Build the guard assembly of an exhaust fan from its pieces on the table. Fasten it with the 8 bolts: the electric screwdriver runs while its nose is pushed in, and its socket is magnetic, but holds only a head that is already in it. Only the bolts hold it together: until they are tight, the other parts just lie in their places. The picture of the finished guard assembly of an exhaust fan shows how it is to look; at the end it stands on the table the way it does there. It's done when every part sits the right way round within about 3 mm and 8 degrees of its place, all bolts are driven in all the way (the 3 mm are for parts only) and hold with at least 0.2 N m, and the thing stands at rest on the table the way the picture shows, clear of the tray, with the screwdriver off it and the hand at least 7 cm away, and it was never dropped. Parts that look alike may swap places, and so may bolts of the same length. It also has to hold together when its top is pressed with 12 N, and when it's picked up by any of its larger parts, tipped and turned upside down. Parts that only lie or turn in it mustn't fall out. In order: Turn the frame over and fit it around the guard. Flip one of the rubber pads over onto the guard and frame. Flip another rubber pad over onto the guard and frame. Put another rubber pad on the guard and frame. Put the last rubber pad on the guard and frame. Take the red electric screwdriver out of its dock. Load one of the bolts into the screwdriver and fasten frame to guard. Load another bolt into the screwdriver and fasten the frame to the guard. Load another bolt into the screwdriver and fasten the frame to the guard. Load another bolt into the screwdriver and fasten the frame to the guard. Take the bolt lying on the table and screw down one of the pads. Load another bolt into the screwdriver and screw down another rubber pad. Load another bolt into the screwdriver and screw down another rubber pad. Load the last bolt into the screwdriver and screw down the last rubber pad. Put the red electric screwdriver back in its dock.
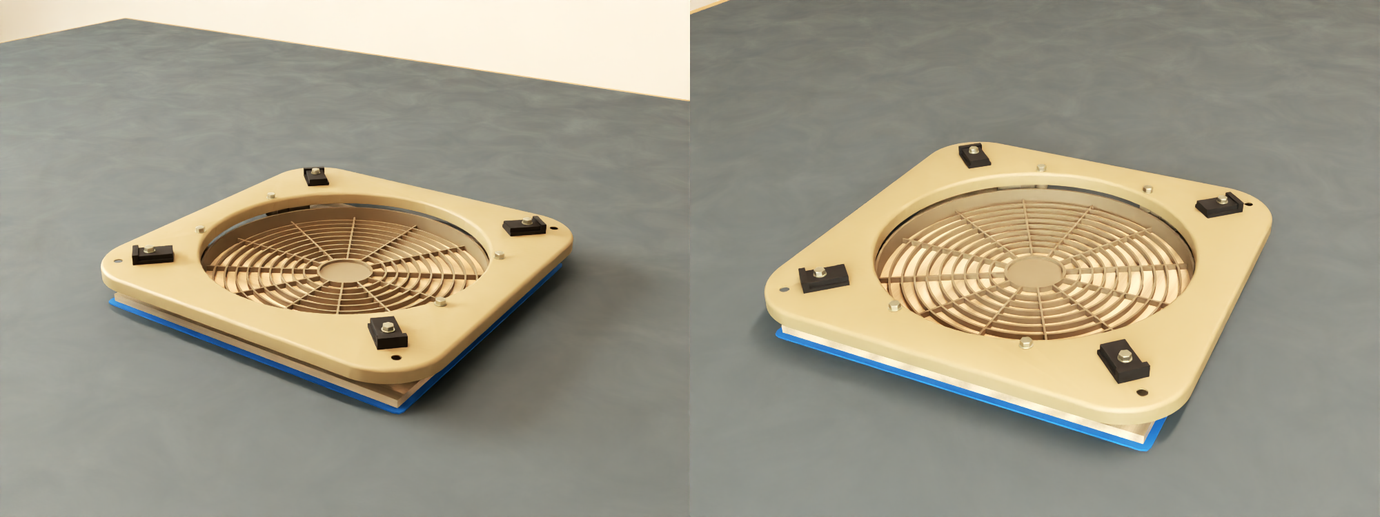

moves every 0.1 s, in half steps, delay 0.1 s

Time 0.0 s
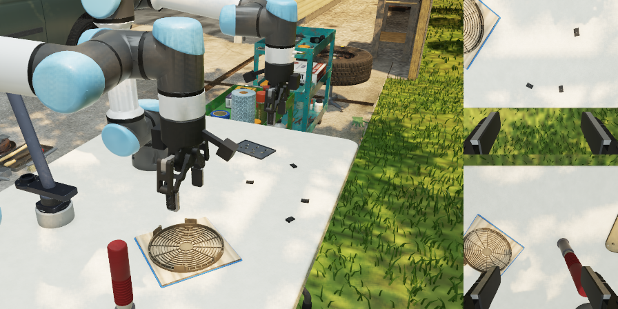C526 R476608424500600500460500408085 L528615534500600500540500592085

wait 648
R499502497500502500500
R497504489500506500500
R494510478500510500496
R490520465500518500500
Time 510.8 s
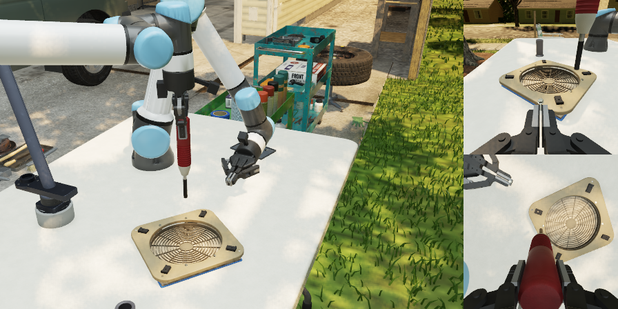C526 R471612514504600500492500400035 L497662534461520410408500540002

R568468543500564500500
R569468544499566497500
R569468544499566497500
R566472542501560498500
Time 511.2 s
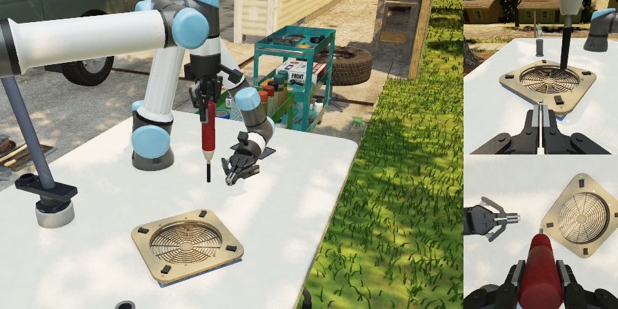C526 R486605524504600497445500417035 L497662534461520410408500540002

R560478536500554500500
R544488527500542500500
R527504517501526498500
R513514510501512498500
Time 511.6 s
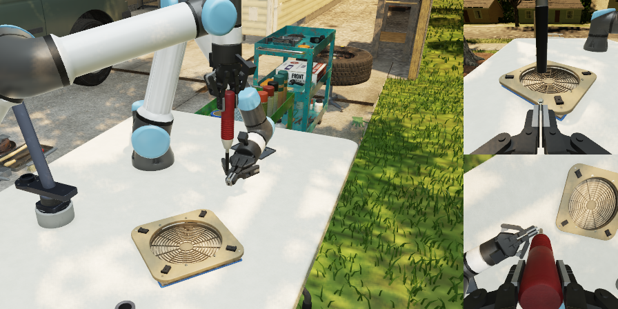C526 R496603530503600497421500438035 L497662534461520410408500540002

R507518504500506500500
R503514502
hold
hold
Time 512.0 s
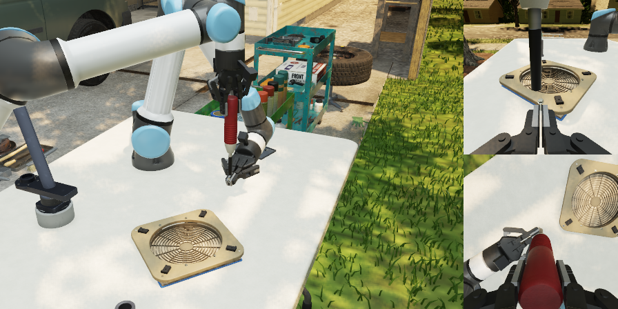C526 R497606531503600496420500441035 L497662534461520410408500540002

hold
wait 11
R497500501
R496504502
R497506505
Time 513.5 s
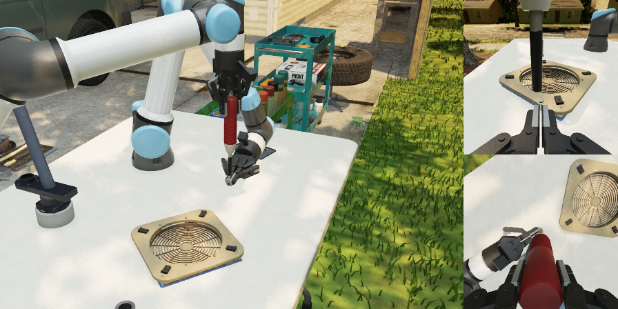C526 R496607531503600496420500441035 L497662534461520410408500540002

R497506505 L500498500
R498506503
R499504502
R499502502
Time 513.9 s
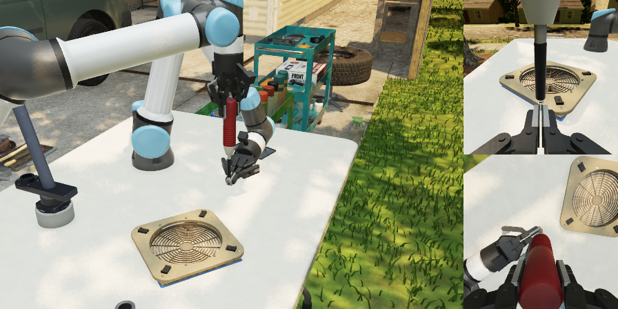C526 R496609532503600496420500441035 L497662534461520410408500540002

R500500500
R500500500
R499502502
hold
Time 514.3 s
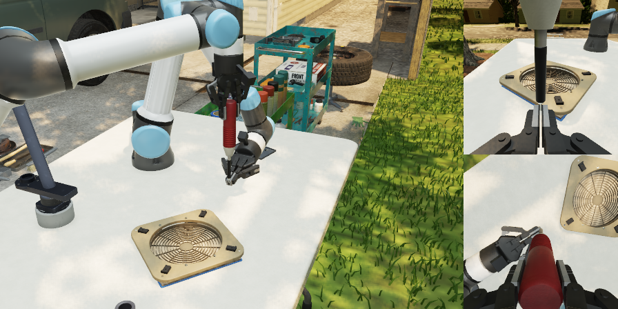C526 R496609532503600496420500441035 L497662534461520410408500540002

R497502498
R498502496
R503502495
R505502498499498502500
